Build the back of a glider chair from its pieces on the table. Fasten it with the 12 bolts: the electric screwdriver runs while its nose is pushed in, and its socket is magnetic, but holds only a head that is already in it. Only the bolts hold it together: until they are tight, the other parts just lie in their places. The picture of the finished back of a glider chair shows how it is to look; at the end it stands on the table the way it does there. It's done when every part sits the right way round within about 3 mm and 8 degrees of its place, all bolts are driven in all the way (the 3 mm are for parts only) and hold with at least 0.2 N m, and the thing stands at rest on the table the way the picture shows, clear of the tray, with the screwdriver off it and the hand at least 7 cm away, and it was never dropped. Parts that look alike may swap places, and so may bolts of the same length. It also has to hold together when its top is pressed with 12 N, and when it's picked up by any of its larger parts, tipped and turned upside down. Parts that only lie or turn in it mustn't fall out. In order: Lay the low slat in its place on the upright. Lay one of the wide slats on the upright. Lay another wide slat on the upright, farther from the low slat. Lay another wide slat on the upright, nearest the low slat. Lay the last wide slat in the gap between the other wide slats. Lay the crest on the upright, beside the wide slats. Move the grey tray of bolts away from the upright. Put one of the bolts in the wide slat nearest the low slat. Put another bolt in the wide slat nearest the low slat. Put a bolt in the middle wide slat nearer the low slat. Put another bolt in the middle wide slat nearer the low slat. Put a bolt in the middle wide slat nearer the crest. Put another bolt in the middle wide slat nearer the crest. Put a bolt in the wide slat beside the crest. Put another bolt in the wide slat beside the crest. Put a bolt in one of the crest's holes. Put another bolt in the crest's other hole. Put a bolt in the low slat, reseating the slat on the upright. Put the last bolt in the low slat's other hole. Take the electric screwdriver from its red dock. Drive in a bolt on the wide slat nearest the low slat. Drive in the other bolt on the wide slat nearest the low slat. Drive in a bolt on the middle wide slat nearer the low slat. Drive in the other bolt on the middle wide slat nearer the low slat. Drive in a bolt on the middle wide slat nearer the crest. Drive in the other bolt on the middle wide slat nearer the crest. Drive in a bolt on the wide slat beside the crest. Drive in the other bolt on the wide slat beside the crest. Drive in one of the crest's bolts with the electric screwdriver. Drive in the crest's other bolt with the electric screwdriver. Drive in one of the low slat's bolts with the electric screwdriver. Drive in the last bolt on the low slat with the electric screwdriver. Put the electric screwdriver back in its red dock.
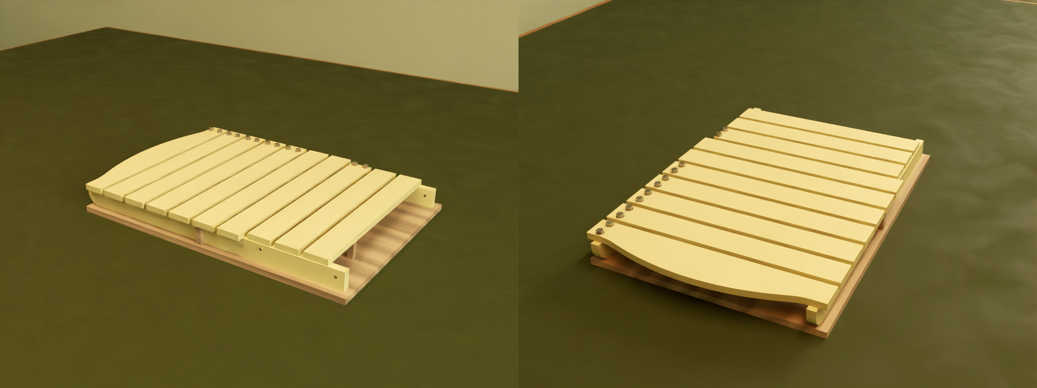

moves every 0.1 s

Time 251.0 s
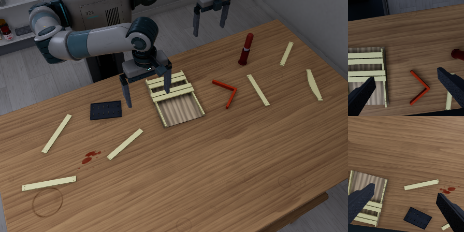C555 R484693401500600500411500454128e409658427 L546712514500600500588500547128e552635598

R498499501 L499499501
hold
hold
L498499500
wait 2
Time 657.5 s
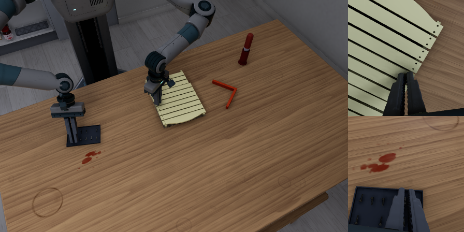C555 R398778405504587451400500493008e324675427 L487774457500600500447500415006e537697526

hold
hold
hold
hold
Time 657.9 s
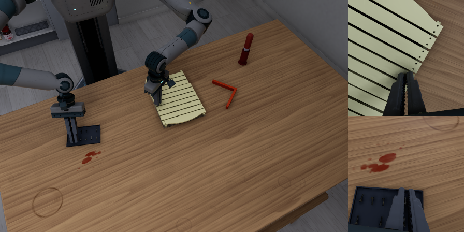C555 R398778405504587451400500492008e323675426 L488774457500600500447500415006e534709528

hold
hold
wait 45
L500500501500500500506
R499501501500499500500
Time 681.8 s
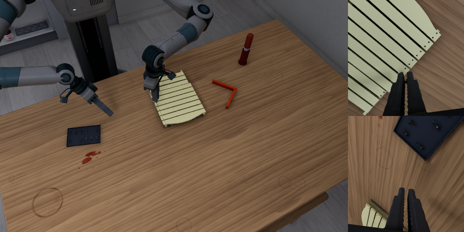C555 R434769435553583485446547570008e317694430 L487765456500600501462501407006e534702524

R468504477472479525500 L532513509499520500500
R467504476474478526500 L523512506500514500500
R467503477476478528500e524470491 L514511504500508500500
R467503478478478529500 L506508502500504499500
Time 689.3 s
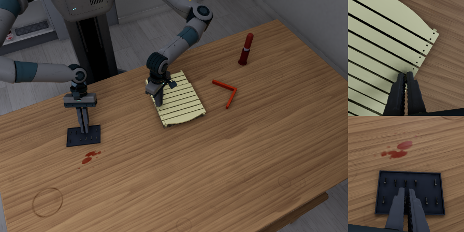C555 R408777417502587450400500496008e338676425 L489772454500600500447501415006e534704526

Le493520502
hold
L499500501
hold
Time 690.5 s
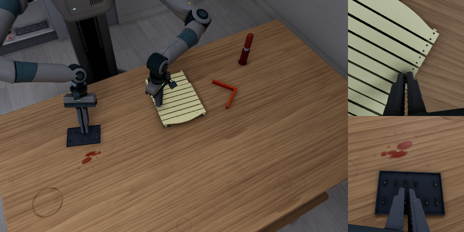C555 R408777417502587450400500496008e338676425 L489773454500600500447500415006e533709527

hold
hold
hold
hold
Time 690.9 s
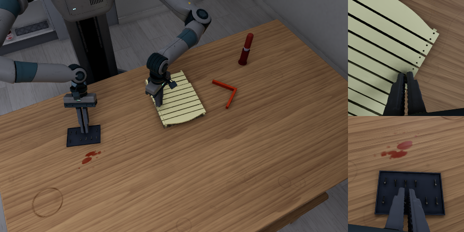C555 R408777417502587450400500496008e338676425 L489773454500600500447500415006e533709527

hold
hold
hold
hold
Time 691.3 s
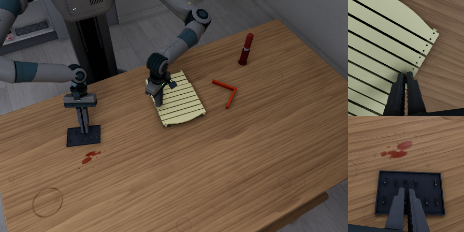C555 R408777417502587450400500496008e338676425 L489773454500600500447500415006e533709527

hold
hold
hold
hold
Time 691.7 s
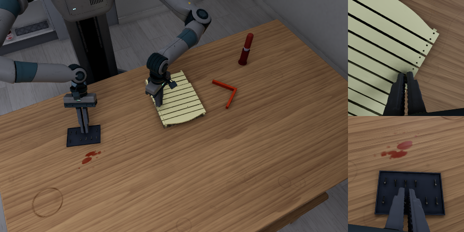C555 R408777417502587450400500496008e338676425 L489773454500600500447500415006e533709527

hold
hold
hold
hold
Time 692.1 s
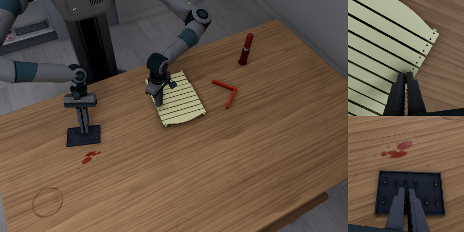C555 R408777417502587450400500496008e338676425 L489773454500600500447500415006e533709527

hold
L499500501
hold
L499501501
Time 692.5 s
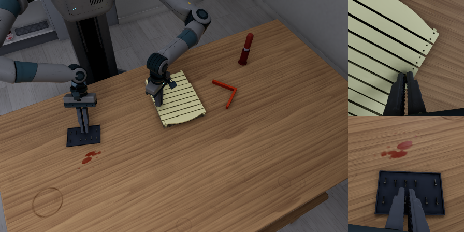C555 R408777417502587450400500496008e338676425 L489773454500600500447500415006e533709527

L499501501
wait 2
L500499500
L500500501
hold
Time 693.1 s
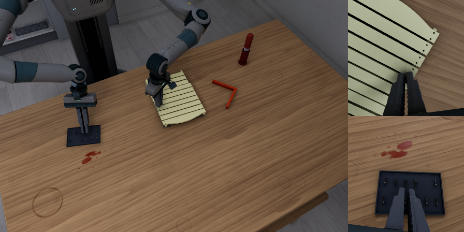C555 R408777417502587450400500496008e338676425 L489773454500600500447500415006e533709527

L500500502
L499500502
hold
L498500501
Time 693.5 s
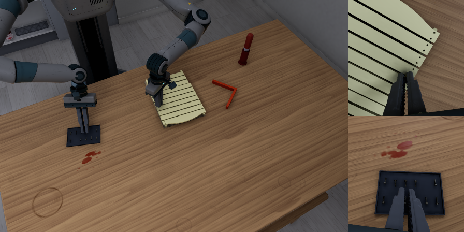C555 R408777417502587450400500496008e338676425 L489774454500600500447500415006e533709527

L499500500
L500501500
hold
L501499501
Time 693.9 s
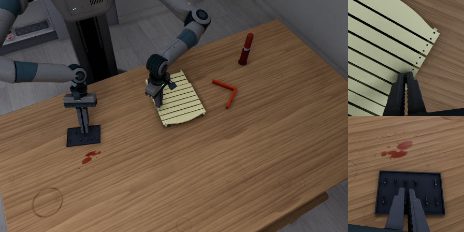C555 R408777417502587450400500496008e338676425 L489774454500600500447501415006e533709527

L500500502
hold
hold
hold
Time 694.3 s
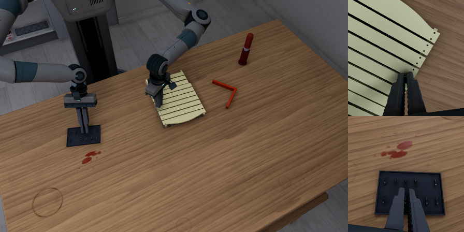C555 R408777417502587450400500496008e338676425 L489774454500600500447500415006e533709527

L499501501
hold
hold
L499500501
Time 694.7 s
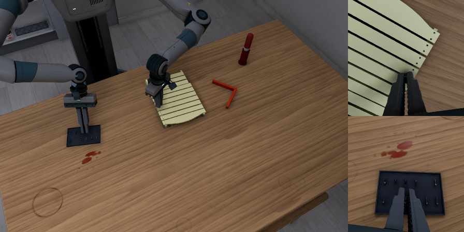C555 R408777417502587450400500496008e338676425 L489774454500600500447500415006e533710527

hold
hold
hold
hold
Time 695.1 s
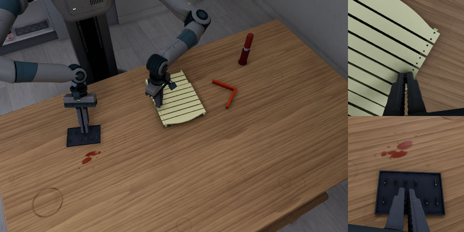C555 R408777417502587450400500496008e338676425 L489774454500600500447500415006e533710527

L499501502
hold
hold
hold
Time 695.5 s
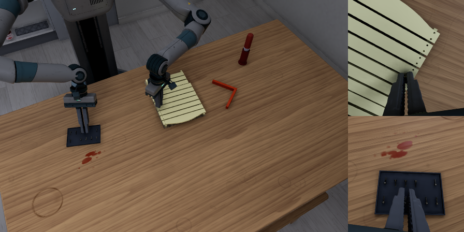C555 R408777417502587450400500496008e338676425 L489774454500600500447500415006e533710527

hold
hold
hold
hold
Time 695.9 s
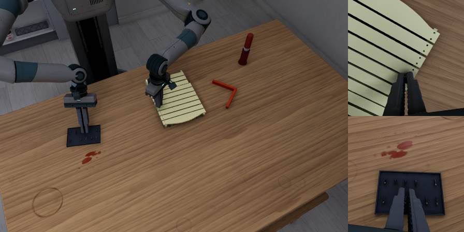C555 R408777417502587450400500496008e338676425 L489774454500600500447500415006e533710527

Le494514501
hold
hold
hold
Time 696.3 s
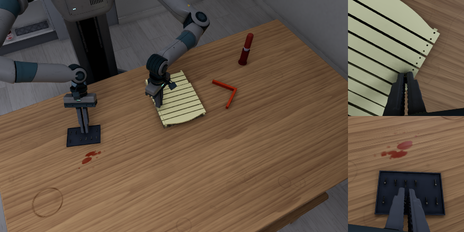C555 R408777417502587450400500496008e338676425 L489774454500600500447500415006e531713527

hold
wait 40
R499500501 L499500501500500500506
R499502501
R499503500500501500500
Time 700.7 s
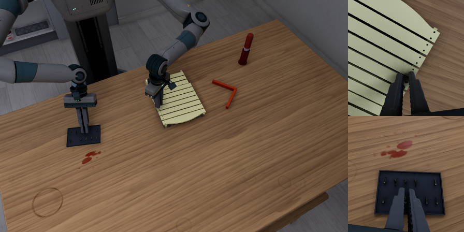C555 R408778417502587450400500496008e338676425 L489774454500600500447500415012e531713527

R499505500500502500500 L500499501
R499506500
R500506500 L500498501
R500504500500501500500 L500496501
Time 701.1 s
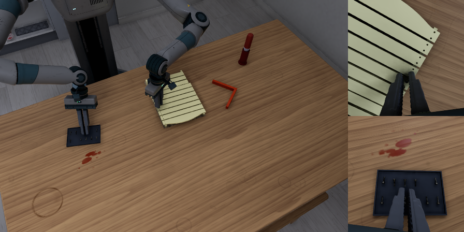C555 R408780417501587451400500498008e338678425 L489774454500600500447500415012e531713527

R500503501 L500493502
L499489502
L496486501500497500500
R500500501500500500497 L491483499500494500524
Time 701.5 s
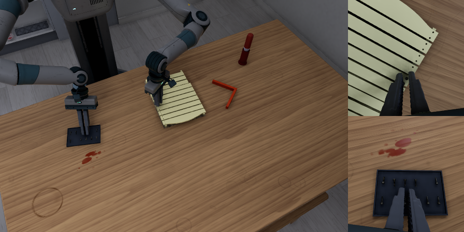C555 R408780417501587450400500499008e339678425 L488771454500600500449500414012e532712527

L483480498500488500500
R500500501500500500497 L475476496500483500500e491488481
L467473495500477500500e489482476
L462472493500473500500e487475472
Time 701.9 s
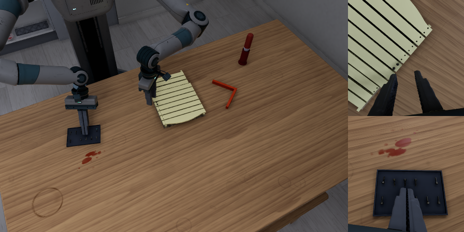C555 R408780417501587450400500499002e339678425 L479762452501600500469500405036e529708521

R500499501 L459474494500470500500e484476471
R500496501 L460477495500471500500e483476472
R500492501500500499500 L465484496500475501500e485481477
R502488502501501497500 L472491498500480501500
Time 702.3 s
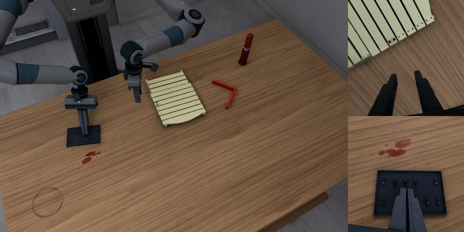C555 R408779417501587451400501499002e339678425 L465755450501600500503500400036e524699512

R505486505502504494500 L481498499500486501500
R510486508504507490500 L488502500501491500500
R515488511507511484500 L494504501
R521490515510514479500 L497505501
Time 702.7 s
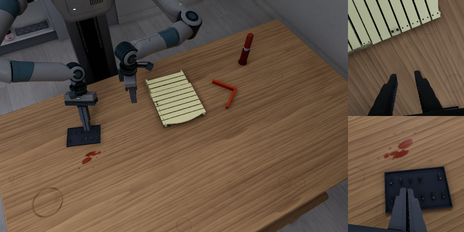C555 R412775420509589456402515509002e335677425 L461756449501600501514501401036e521699509

R525492518513518475500
R529493521515520472500e475518505 L500501501
R530494522517521471500
R531495523519521472500
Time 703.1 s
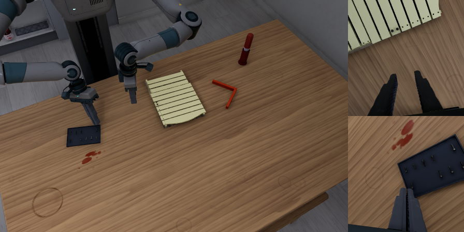C555 R422773427530590468417541538002e326683427 L461757449501600501514501401036e521700509

R531494524522521473500
R531493524524521474500
R531492524526520475500e482524509
R530492523527520477500
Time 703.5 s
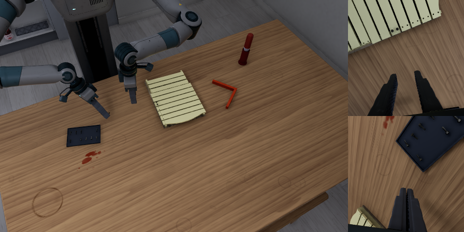C555 R433770435551585484445546570002e319692429 L461757449501600501514501401036e521700509

R530491523529519478500
R530491523530518480500
R530491522530517481500e495523508
R530491522529515484500
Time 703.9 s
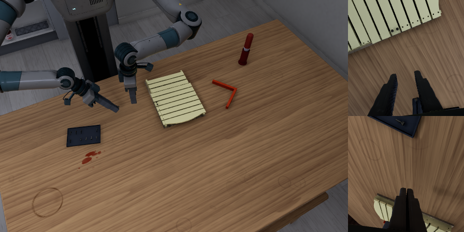C555 R443768443568573500473525593002e315701433 L461757449501600501514501401036e521700509

R531492520526512486500
R530493517522509489500
R527495513516506492500
R523496510510504495500
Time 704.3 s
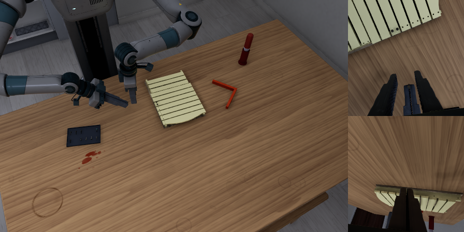C555 R454766448577563510485503599002e318708434 L461757449501600501514501401036e521700509

R518497507505502498500
R512498504
hold
R502499501
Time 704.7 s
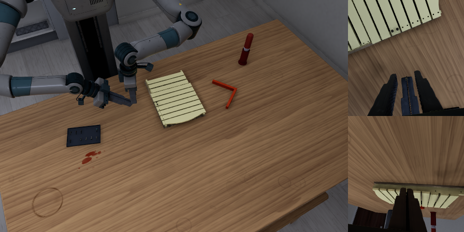C555 R458765449578562511487500599002e322710434 L461757449501600501514501401036e521699509

hold
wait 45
L500499501499500500493
L500500501
L499502501500500500493
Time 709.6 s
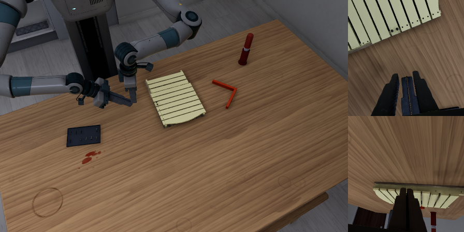C555 R458765449578562511487500599002e322710434 L461757449501600500514500401029e521700509

L499504501
L499505501500500500492
L499505501
L499506501
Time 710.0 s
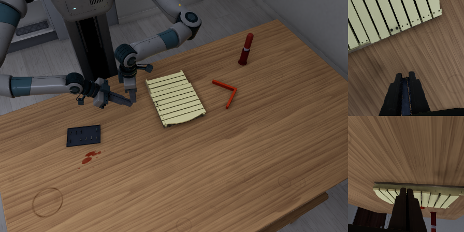C555 R458765449578562511487500599002e322710434 L461759449501600500514500401014e520701509

L499505501
L500505501
L500503501
L500502501
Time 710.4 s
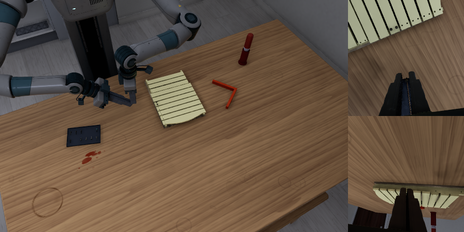C555 R458765449578562511487500599002e322710434 L461761449501600500514500401014e520702509

hold
L500500501500500500495
hold
L500499501500500500497
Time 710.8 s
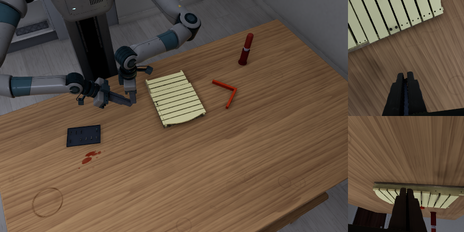C555 R458765449578562511487500599002e322710434 L461761449501600500514500401007e520702509

hold
hold
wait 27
R500499501500500500515
R500499501500500500507
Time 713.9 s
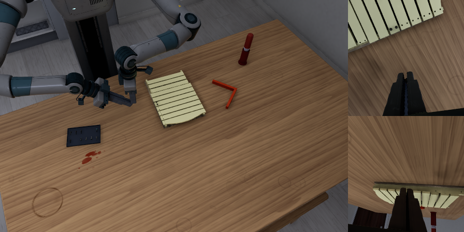C555 R458765449578562511487500599009e322710434 L461761449501600500514500401006e520702509

hold
hold
hold
R498499501
R496500501
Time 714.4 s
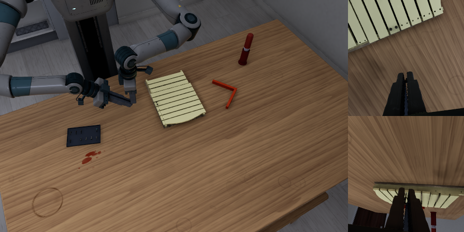C555 R457765449578562511487500599008e322710434 L461761449501600500514500401006e520702509

R493500500 L501498502
R489501499498500501500 L504497502
R485501497495498502500 L508495502500502500500
R481502495490496504500e490488498 L514495502500505500500
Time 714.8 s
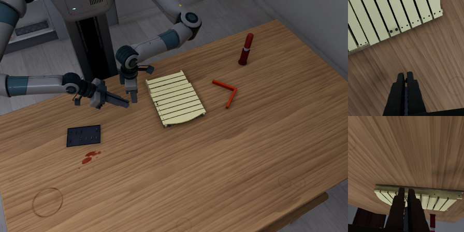C555 R453766448577563509485503599008e319709434 L462760449501600500512500401006e521701510

R476503491484493506500 L523497503500509500500
R473503487478490509500 L533501504500514500500
R470504483472486512500 L543504505499520501500
R467504479468484515500e498472492 L550507505499525501500
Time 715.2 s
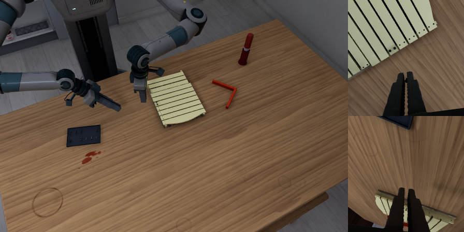C555 R443767442569573499471528591008e315703433 L474761450500600500493500400006e527700515

R464505479467482518500 L556509506500528500500
R463504478468480520500 L556510506500529500500
R464504476469479522500 L551512506500527500500
R465504476471478523500 L543513504499523500500
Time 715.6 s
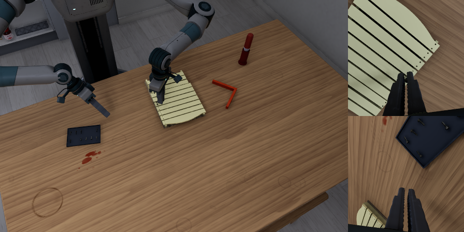C555 R430769434552584483441550564008e314693431 L494765452500600501460500409006e536699525

R465504476472478525500e514472492 L533514503499517499500
R464503477474477526500 L523512502499512499500
R463503477476477528500 L513510502
R463503478479477529500e521474492 L506509502500503500500
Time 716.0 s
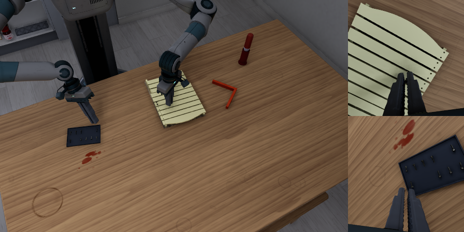C555 R417771425531589467413541527008e318683428 L501770453500600500447500415006e538699530

R464503479481478529500 L502506501
R467504481484479528500 L500504500
R472506484487482525500
R477509488490486521500
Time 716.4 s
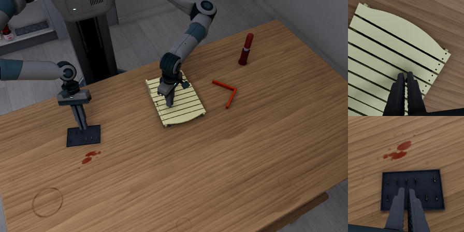C555 R406773418512588455401513498008e324676426 L502771452500600500447500415006e538700530

R483511492493490516500
R489510495495494510500 L500499501
R495509497498497505500
R497507500
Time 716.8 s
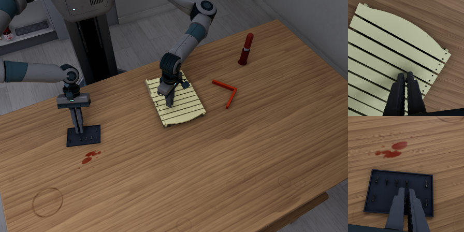C555 R402777416505587451400501490008e329676426 L502771453500600500447500415006e538700530

hold
hold
hold
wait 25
L492499500
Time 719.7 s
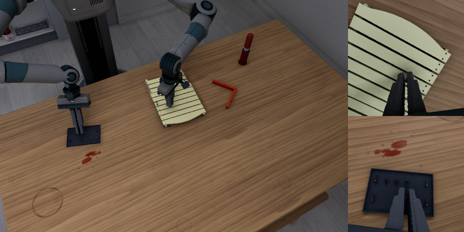C555 R402777416505587451400500490008e329677426 L502771453500600500447500415006e538700530

L479500498
L471501496
L470501496
R500499500 L478500497
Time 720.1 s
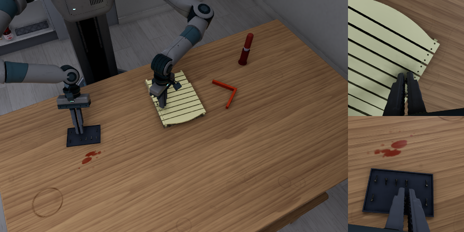C555 R402777416505587451400500490008e329677426 L492772451500600500447500415006e535702526

L486500499
L493500500
hold
L499501500
